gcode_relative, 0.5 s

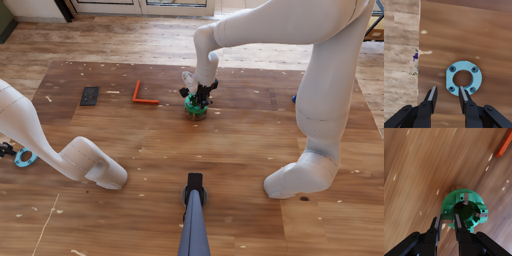R 372 -8 133, -2 6 -100, 89 46 1, 24. L 121 781 70, 0 0 -100, 12 -99 0, 41. Camera -97 3 806, 45 2 -89, 5 -100 0

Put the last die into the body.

T1 G91 G1 X-0.4 Y1.9 Z-1.4 A-2.9 B-1.4 C0.0 S15.2
T2 G91 G1 X-0.1 Y0.0 Z0.0
